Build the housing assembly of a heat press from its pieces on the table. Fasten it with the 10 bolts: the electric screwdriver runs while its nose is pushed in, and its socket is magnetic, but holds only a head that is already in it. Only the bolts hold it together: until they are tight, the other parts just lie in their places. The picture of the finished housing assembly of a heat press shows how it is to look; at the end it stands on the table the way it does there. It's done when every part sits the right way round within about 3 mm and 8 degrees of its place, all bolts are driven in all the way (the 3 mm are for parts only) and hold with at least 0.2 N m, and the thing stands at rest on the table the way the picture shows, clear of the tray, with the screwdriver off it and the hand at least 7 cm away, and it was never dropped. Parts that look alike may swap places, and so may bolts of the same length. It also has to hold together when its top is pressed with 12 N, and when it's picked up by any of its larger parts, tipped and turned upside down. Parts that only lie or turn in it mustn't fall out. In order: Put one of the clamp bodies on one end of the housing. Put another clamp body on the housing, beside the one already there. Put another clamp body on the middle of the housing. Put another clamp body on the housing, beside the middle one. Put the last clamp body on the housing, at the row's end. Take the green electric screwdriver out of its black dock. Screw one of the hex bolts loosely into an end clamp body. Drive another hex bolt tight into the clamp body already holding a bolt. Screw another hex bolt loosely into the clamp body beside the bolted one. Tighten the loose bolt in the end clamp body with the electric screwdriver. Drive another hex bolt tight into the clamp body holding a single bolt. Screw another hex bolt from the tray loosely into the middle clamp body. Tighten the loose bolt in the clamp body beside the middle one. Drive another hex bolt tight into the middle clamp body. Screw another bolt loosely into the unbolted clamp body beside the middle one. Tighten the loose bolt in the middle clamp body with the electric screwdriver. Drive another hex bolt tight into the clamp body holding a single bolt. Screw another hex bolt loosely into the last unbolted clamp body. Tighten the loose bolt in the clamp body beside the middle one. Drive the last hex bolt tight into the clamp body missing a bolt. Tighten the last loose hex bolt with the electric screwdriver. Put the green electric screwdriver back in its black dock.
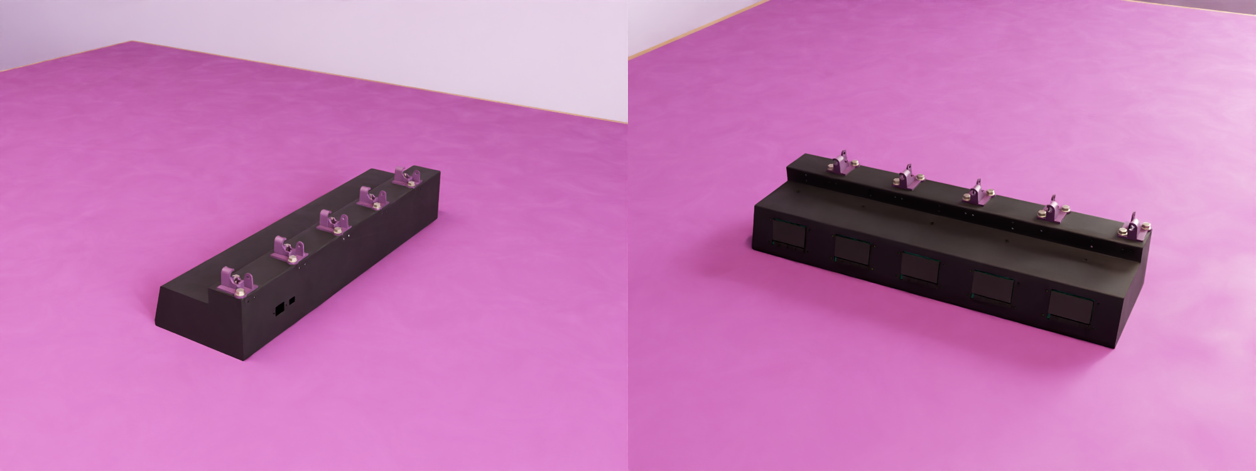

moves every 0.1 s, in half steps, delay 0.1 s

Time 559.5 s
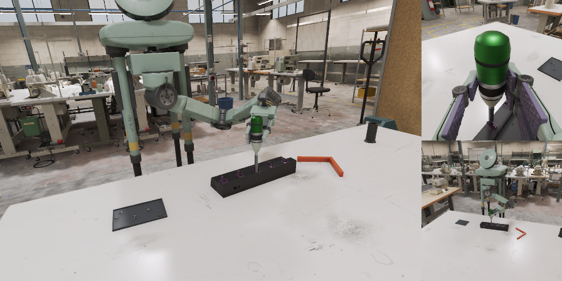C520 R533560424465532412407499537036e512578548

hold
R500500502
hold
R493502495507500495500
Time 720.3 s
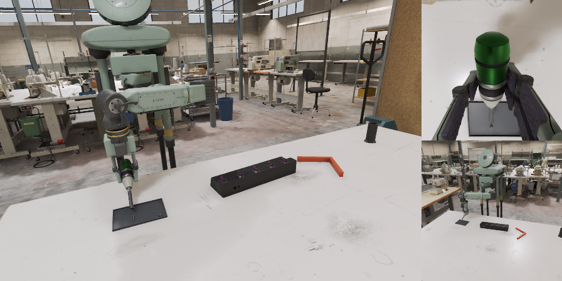C520 R427586420496599512594499535036e491531479

R512498496495498521500
R518500496490496534500
R522502495489496538500
R520502497490496535500
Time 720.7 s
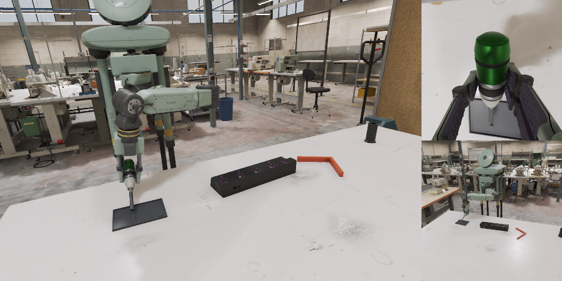C520 R430587419478597507591517537036e495537486

R518504498491494537500
R516506498492496531500
R511506495496498519500
R505504493499498506500
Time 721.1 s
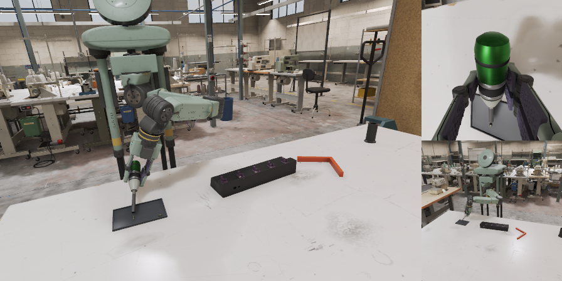C520 R433588419455589500583542537036e499550498

R501502496
hold
hold
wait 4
R500500500
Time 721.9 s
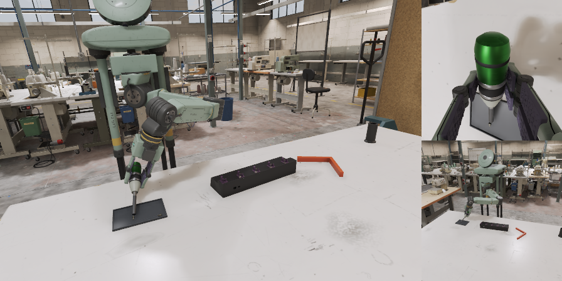C520 R434589418454589500582543538036e499552499

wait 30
R500498500
R500494500
R499492504
R498488512
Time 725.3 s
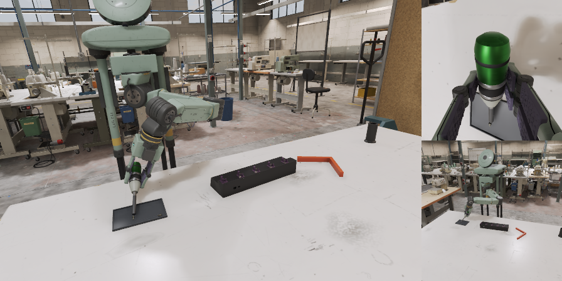C520 R434588418454589500582543538036e499552499

R498488514
hold
R500498502500502502500
hold
